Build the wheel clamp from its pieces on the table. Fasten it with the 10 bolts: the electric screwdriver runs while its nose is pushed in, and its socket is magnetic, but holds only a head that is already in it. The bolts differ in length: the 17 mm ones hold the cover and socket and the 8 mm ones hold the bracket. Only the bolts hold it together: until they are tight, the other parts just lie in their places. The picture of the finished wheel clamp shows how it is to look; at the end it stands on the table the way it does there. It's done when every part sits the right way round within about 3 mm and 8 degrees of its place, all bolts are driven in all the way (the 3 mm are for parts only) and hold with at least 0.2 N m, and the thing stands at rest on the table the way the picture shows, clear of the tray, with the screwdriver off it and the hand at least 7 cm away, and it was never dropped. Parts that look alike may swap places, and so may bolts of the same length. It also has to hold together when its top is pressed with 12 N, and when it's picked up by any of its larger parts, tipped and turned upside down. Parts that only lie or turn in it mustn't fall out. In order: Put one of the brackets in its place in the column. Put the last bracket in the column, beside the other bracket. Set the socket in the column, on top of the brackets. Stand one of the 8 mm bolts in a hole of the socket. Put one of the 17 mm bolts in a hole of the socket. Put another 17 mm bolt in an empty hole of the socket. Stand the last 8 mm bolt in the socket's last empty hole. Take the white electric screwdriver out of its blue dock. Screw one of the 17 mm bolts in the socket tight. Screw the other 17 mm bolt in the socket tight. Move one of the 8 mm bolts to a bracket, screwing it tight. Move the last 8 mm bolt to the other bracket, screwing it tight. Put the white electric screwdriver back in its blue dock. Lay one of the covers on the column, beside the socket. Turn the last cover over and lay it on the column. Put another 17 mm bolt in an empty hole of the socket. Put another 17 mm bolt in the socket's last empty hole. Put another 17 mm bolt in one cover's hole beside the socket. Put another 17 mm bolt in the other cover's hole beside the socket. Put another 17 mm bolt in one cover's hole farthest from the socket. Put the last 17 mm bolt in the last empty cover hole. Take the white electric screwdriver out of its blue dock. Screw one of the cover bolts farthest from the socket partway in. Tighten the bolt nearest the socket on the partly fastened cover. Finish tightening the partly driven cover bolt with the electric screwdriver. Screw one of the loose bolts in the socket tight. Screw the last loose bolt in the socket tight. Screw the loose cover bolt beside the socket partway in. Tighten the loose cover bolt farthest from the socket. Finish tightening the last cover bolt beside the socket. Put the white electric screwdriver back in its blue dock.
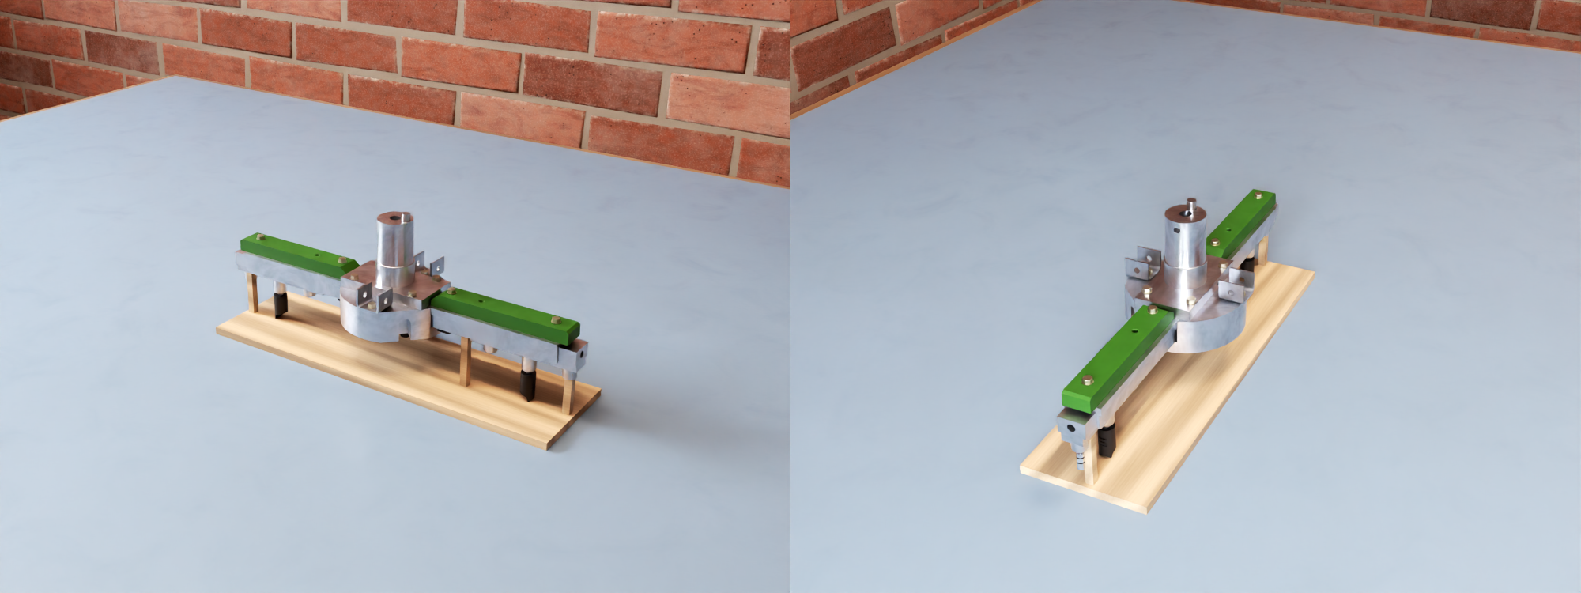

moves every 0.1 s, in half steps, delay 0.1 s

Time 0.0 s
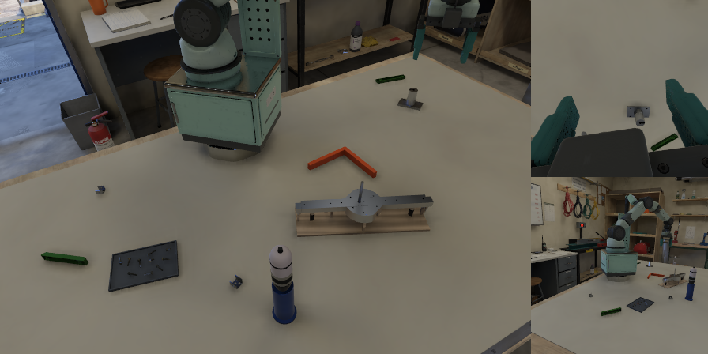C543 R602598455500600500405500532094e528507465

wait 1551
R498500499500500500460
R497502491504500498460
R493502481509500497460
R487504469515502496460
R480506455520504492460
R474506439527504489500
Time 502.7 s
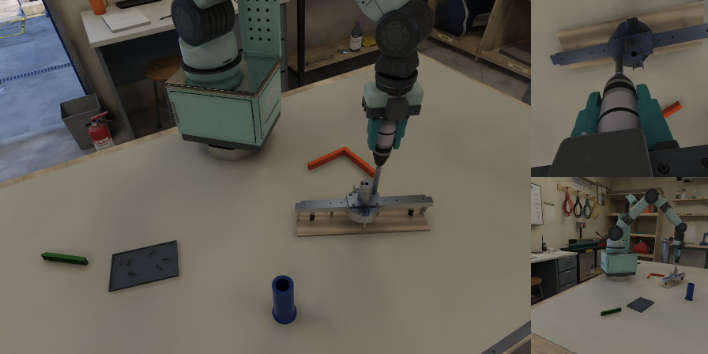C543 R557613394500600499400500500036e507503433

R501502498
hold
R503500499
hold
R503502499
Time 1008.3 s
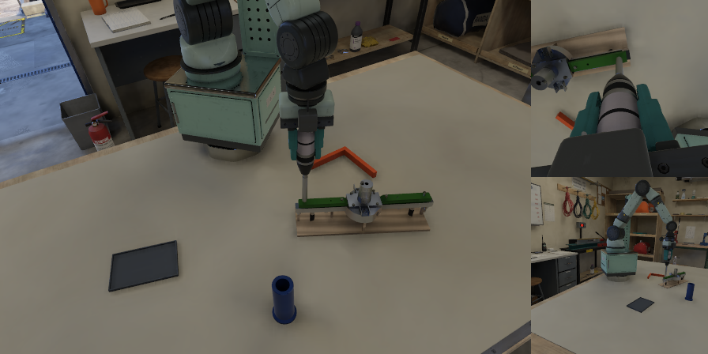C543 R517613389500600500400500500036e486493432

R499506502
hold
R500506500
hold
hold
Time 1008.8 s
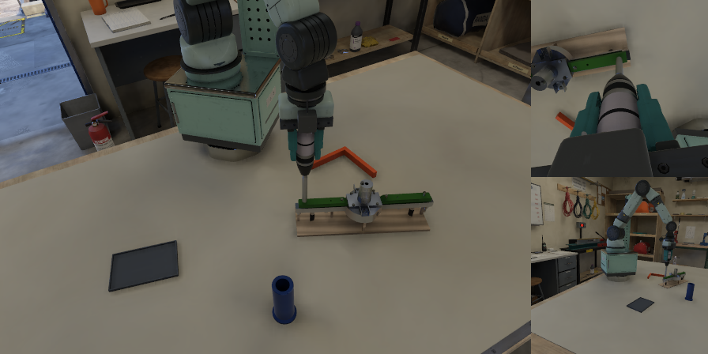C543 R517614389500600500400500500036e486493431

R501506503
hold
R500506500
R500506500
hold
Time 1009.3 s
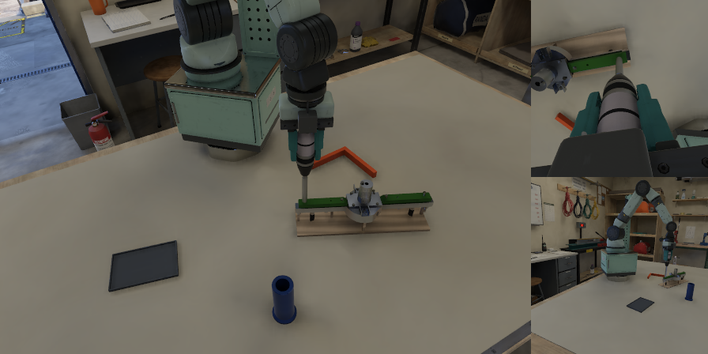C543 R517614389500600500400500500036e486493431

hold
R499506502
R499508502
hold
hold
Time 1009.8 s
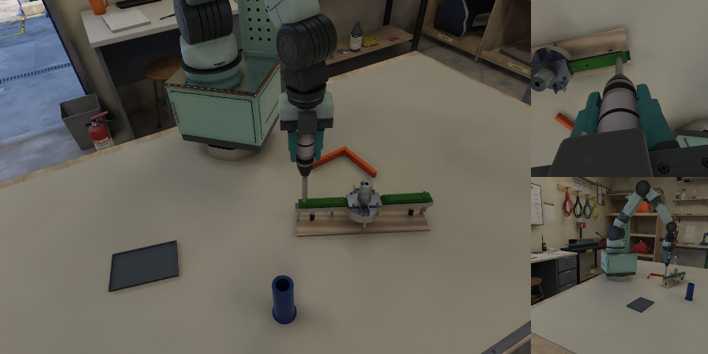C543 R517614389500600500400500500036e486493431

hold
hold
hold
R500508500
hold
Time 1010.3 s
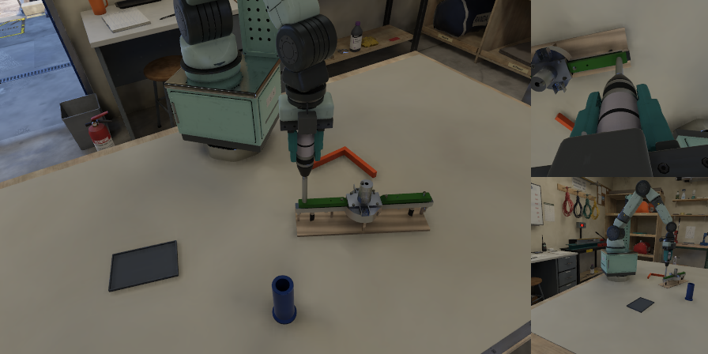C543 R517614389500600500400500500036e486493431

hold
hold
hold
hold
hold
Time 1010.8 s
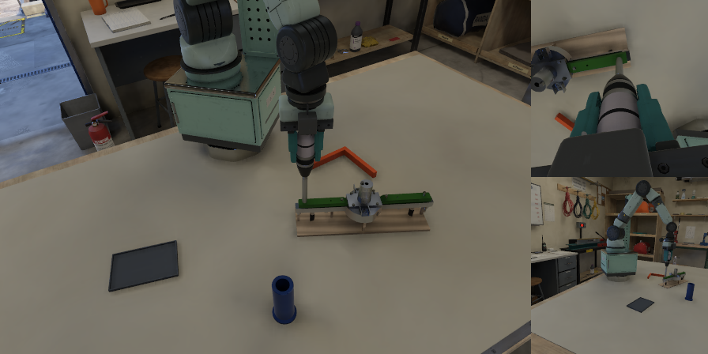C543 R517614389500600500400500500036e486493431

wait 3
R501508503
hold
hold
R500506500
hold
hold
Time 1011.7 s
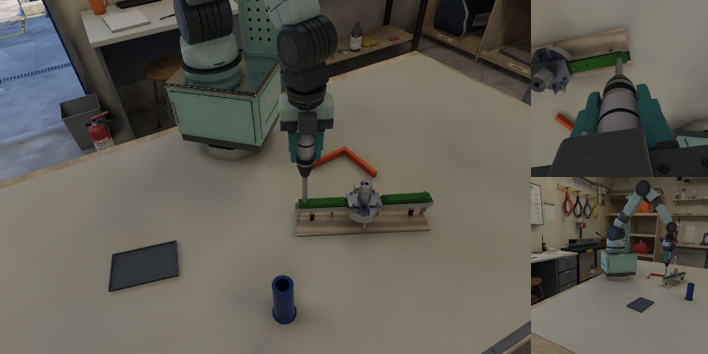C543 R517614389500600500400500500036e486493431

hold
hold
hold
hold
hold
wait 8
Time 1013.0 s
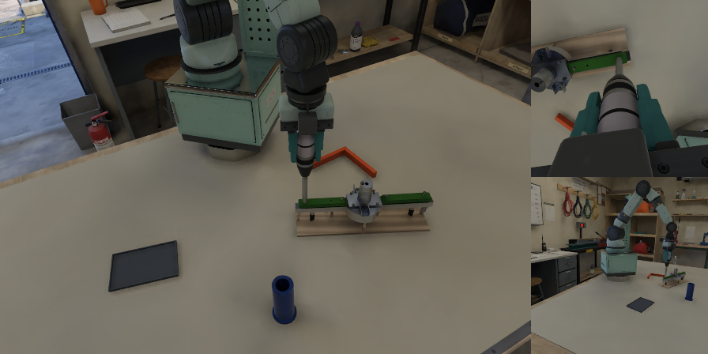C543 R517615389500600500400500500036e486493431

hold
hold
hold
hold
hold
hold
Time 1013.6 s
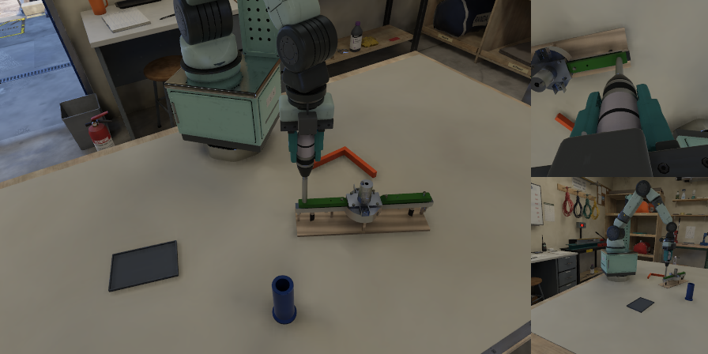C543 R517615389500600500400500500036e486493431

hold
hold
hold
hold
hold
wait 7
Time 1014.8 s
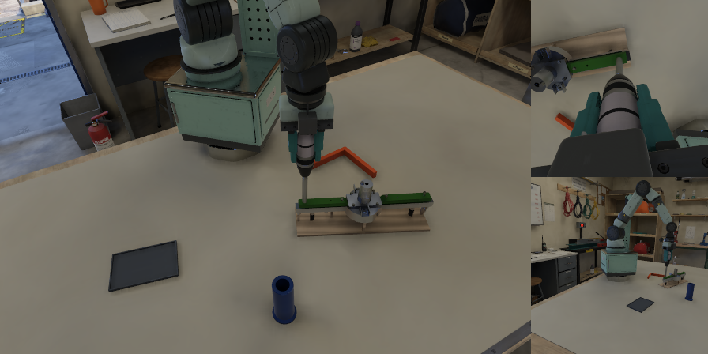C543 R517615389500600500400500500036e486493431

hold
hold
hold
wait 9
R499502502
R499498502
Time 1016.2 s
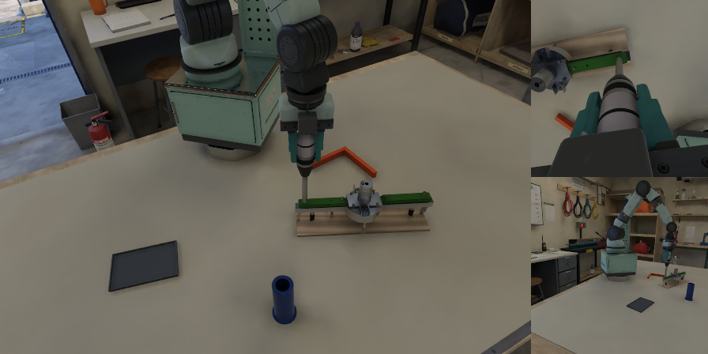C543 R517614389500600500400500500036e486493431

R499494502
R501488503
R503486502
R509484501
R520484499
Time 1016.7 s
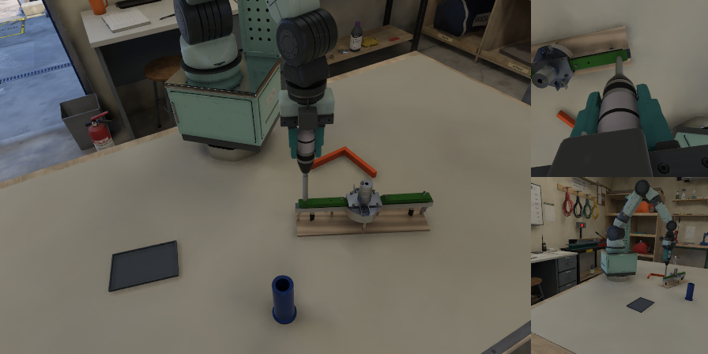C543 R518612389500600500400500500036e485492432

R535484502
R555482503
R570480506
R573484506
R571490509
